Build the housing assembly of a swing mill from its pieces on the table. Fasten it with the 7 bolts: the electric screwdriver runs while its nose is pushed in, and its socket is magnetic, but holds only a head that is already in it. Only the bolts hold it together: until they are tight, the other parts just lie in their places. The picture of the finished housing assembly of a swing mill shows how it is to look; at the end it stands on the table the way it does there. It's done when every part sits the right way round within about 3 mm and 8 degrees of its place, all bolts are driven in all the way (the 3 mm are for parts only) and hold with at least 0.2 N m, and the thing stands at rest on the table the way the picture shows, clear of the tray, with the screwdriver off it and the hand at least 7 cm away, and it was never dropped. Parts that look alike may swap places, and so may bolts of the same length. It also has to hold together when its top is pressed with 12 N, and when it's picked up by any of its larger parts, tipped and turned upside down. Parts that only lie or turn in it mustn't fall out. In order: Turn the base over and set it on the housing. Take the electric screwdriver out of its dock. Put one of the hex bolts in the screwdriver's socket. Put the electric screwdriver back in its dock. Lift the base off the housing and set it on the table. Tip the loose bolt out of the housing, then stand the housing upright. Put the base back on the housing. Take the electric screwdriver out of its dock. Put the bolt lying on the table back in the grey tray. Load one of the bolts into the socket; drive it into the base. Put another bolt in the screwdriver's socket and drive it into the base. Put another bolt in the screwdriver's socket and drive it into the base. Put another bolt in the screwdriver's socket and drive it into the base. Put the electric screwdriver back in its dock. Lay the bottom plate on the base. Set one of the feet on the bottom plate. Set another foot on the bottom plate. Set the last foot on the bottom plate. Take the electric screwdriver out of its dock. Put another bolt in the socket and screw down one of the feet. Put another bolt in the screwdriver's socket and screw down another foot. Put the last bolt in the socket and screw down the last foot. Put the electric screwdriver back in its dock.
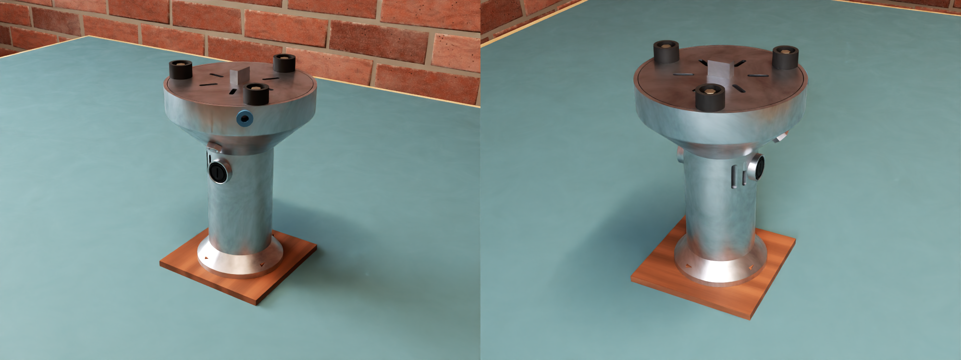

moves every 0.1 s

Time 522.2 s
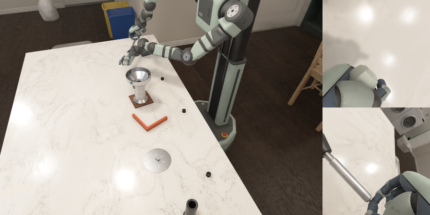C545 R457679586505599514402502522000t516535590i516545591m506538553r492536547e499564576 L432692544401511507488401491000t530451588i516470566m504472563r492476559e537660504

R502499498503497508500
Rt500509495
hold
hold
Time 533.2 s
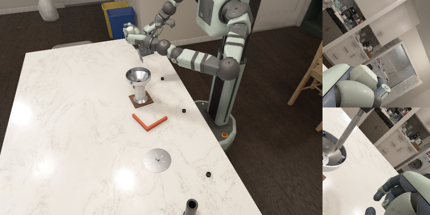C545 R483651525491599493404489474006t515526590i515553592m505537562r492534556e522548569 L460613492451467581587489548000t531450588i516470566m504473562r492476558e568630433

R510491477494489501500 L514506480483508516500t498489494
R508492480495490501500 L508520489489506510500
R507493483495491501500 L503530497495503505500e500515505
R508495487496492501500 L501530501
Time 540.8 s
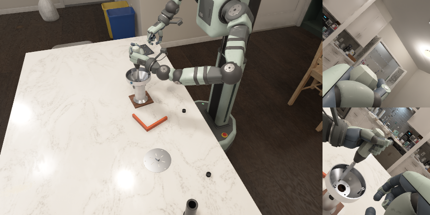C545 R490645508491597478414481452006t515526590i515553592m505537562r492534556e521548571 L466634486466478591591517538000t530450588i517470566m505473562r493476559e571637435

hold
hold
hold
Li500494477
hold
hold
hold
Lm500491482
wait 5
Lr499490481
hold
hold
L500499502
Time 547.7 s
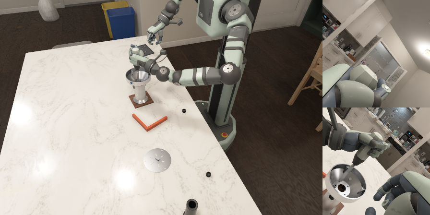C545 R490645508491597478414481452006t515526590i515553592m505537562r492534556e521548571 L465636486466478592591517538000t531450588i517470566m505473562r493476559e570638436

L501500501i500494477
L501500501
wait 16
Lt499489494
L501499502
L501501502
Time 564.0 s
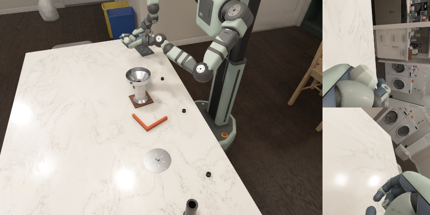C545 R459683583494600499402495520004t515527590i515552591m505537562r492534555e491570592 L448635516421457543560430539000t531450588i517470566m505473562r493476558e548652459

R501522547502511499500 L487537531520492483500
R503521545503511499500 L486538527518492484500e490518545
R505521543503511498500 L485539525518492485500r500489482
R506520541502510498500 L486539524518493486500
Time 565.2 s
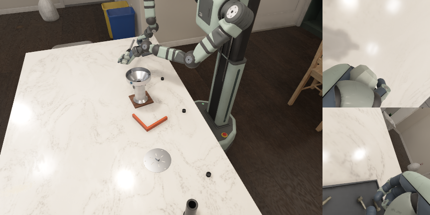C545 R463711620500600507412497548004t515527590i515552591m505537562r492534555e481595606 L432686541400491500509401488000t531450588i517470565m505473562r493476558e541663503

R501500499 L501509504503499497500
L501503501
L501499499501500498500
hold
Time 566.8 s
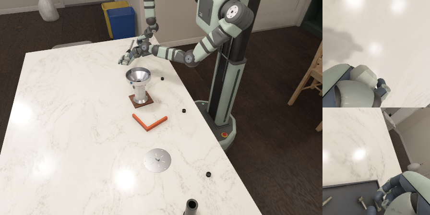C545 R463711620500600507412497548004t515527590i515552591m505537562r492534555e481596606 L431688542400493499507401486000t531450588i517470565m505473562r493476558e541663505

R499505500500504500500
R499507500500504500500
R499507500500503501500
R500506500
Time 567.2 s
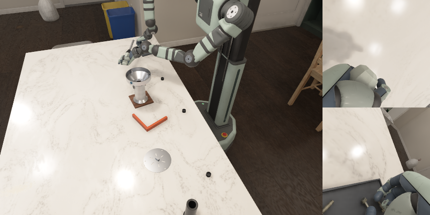C545 R462714621500600506415497553004t515527590i515552591m505537562r492534555e481599606 L431688542400493499507401486000t531450588i517470565m505473562r493476558e541663505

R501506499500501500500
R502504499
Lr500489482
R501499499
Ri500500501
hold
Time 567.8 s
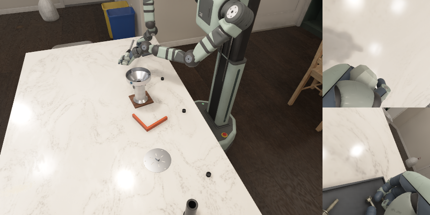C545 R462716621500600506416497554004t515527590i515552591m505537562r492534555e480601605 L432688542400493499507401486000t531450588i517470565m505473562r493476558e541663505

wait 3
R501500500
hold
Ri499500501 Lr499489482
hold
R502501499
Rt500503499i500498499
R502500499t500505498i501495498m500500498r500500498
Rt500507497i501494497m500500497
Rt500505498i501495498r500500497
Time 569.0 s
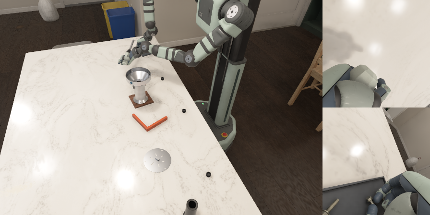C545 R462716620500600506416497554000t515531588i516547590m505536560r492534554e480601605 L431688542400493499507401486000t531450588i517470565m505473562r493476558e541663505

R501499500t500504499m500500497
R501500500t500501500i500498500r500500498
Rt500502499i500497499m500500497r500500498
Rt500503499r500500498
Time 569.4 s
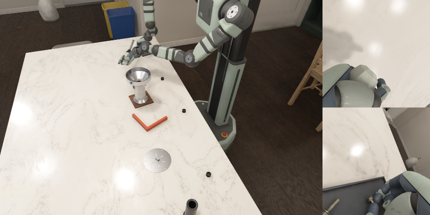C545 R462716621500600506416497554000t515532588i516546590m505536557r492534551e480602605 L432688542400493499507401486000t531450588i517470565m505473562r493476558e541663505

Rt501504499i501496499m500500497r500500498
Rr500500498
R502501499m500500498r500501498
R501501499t500504499m500501498r500501498
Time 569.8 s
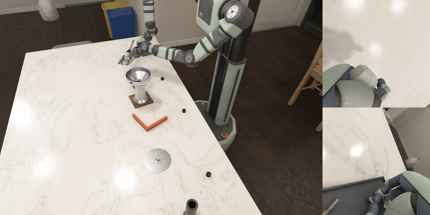C545 R462716621500600506416496554000t515533589i516545590m505536554r492534549e480602605 L432688542400493499507401486000t531450588i517470565m505473562r493476558e541663505

hold
R501500499r500501499
Rr500501499
Rt501504498i500495498
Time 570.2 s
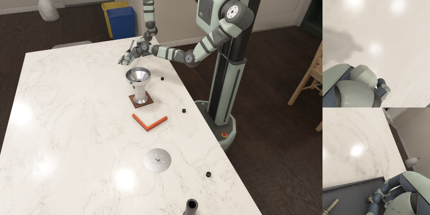C545 R462716621500600506416497554000t515533589i516545590m505537553r492536547e480602605 L432688542400493499507401486000t531450588i517470565m505473562r493476558e541663505

hold
Rt501505498
Ri501496498
R502499500t501507497i501493497
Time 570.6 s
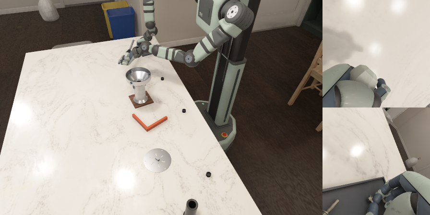C545 R462716620500600506416497554000t515533589i516545590m505537553r492536547e480601605 L432688542400493499507401486000t531450588i517470565m505473562r493476558e541663505

R501496500t501510495i502491495 Lt498489494
R501493500
R502491499t501510495i502490494
R502492499
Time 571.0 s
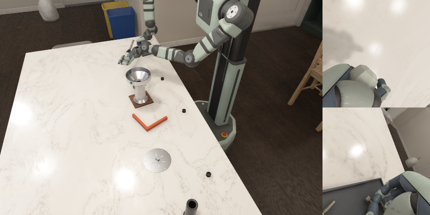C545 R462714621500600506416497554000t515534589i516545591m505537553r492536547e481599606 L431688542400493499507401486000t531450588i517470565m505473562r493476558e541663505

hold
R501498500
hold
hold
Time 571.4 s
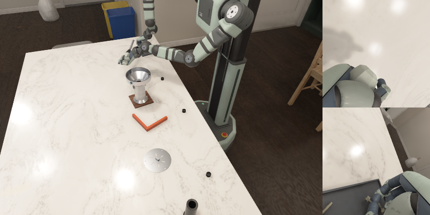C545 R462713621500600506416497554000t515534589i516545591m505537553r492536547e481598606 L431688542400493499507401486000t531450588i517470565m505473562r493476558e541663505

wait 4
Lr500489482
hold
hold
R502494499
R502487499i502490493
R501479496500497500500
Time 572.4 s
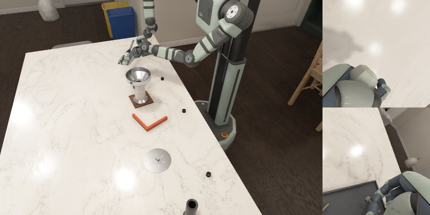C545 R462709620500600506415497553000t515534589i516545591m505537553r492536547e481596606 L431688542400493499507401486000t531450588i517470565m505473562r493476558e541663505

R500472491500491500500
R498466484500486500500 Lm501491483
R496463479500483500500 Lr499489482
R495461476500482500500
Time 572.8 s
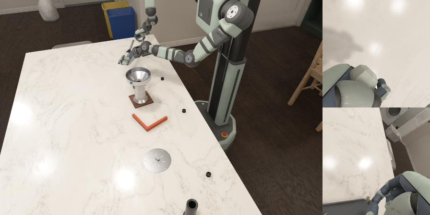C545 R461694613499600506406497533000t515534589i516545591m505537553r492536547e485581607 L431688542400493499507401486000t531450588i517470565m505473562r493476558e541663505

R497460476500483500500
R498463478500484500500
R497469481500485500500
R496474485500488500500
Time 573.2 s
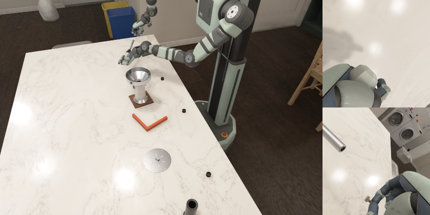C545 R459681605497600506401497512000t515534589i516545591m505537553r492536547e493565609 L432688542400493499507401486000t531450588i517470565m505473562r493476558e541663505

R498478489500490500500
R499482491499492500500
R500486493499494500500 Lt498489493
R501491495500497500500
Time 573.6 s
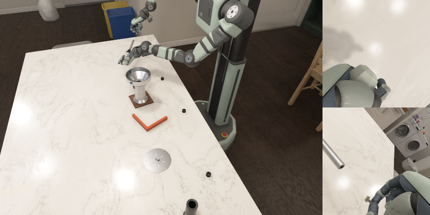C545 R458673600497600505400497499000t515534589i516545591m505537553r492536547e499558613 L431688542400493499507401486000t531450588i517470565m505473562r493476558e541663505

hold
hold
hold
Lm500491482
hold
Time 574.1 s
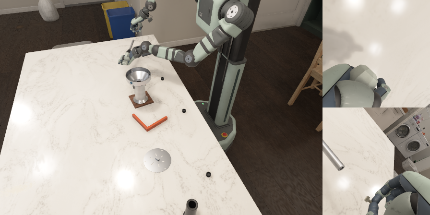C545 R458672600497600505400497499000t515534589i516545591m505537553r492536547e500558612 L431688542400493499507401486000t531450588i517470565m505473562r493476558e541663505

hold
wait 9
R501500497
R499501492500502500500
R498503487500505500500
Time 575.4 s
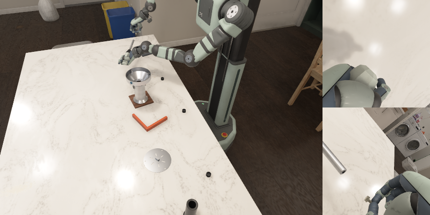C545 R457673598497600505400497501000t515534589i516545591m505537553r492536547e499558610 L432688542400493499507401486000t531450588i517470565m505473562r493476558e541663505

R497505482501507500500
R497505480501507501500
R499505482500506501500
R499504485
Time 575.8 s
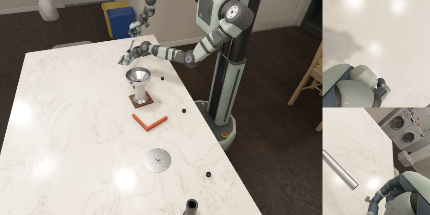C545 R456676590497600506401497511000t515534589i516545591m505537553r492536547e496561596 L431688542400493499507401486000t531450588i517470565m505473562r493476558e541663505

R499503489500502500500
R500501493500501500500
hold
hold
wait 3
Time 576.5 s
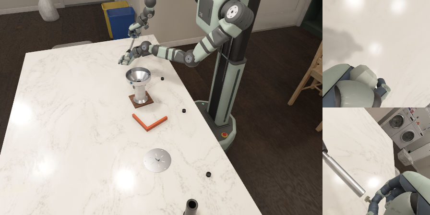C545 R455677588498600506401497511000t515534589i516545591m505537553r492536547e495562593 L431688542400493499507401486000t531450588i517470565m504473562r493476558e541663505

hold
hold
hold
Lm500490483
hold
Lt497489494
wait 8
Lt498489494
hold
hold
hold
Lr500489482
R501500498498500501500
R501501496495500502500
R501502496495500503500
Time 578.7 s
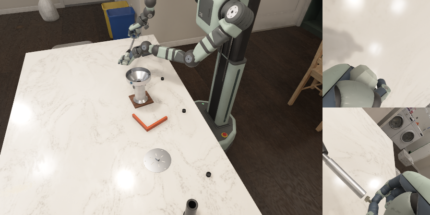C545 R455677587496600502401496512000t515534589i516545591m505537553r492536547e495563594 L431688542400493499507401486000t531450588i517470565m504473562r493476558e541663505

R500501497497500502500 Lm501491483
R500500498
R501500498
Lt498489493
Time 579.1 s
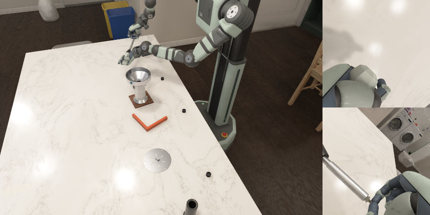C545 R454678586495600499401495512000t515534589i516545591m505537553r492536547e494564595 L431688542400493499507401486000t531450588i517470565m505473562r493476558e541663505

R501500499t502509495
R500501500501501498500
R500501500502502496500 Lr499489482
R501500500504503499500
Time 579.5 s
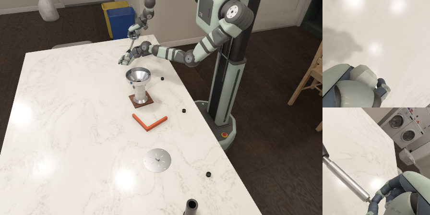C545 R454678586497600500401497513000t515534589i516545591m505537553r492536547e494564594 L432688542400493499507401486000t531450588i517470565m505473562r493476559e541663505

R502499500506503506500
R503499499508503511500 L501498499501500499500
R503498498509503512500
R503498497506503505500
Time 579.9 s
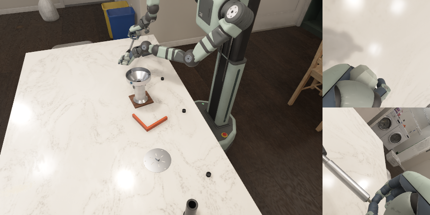C545 R454678586485598512403483517000t515534589i516545591m505537553r492536547e495568579 L431688542400493499507401486000t531450588i517470565m505473562r493476558e541663505

R502498498503505493500
R501499501500507486500
R501499501497506484500
R501499500498503490500 Lm500491483
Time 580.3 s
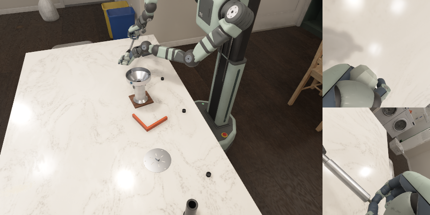C545 R455678586503599513403499525000t515534589i516545591m505537553r492536547e495565584 L431688542400493499507401486000t531450588i517470565m505473562r493476558e541663505

R501498500501499503500
R502498499502497509500
hold
hold
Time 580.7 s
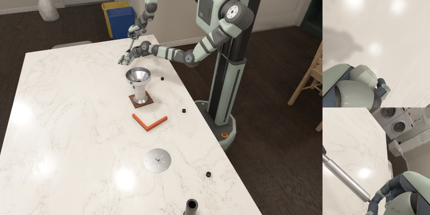C545 R454678586497599514403494523000t515534589i516544591m505537553r492536547e496566581 L431688542400493499507401486000t531450588i517470565m505473562r493476558e541663505

hold
hold
hold
R502499499
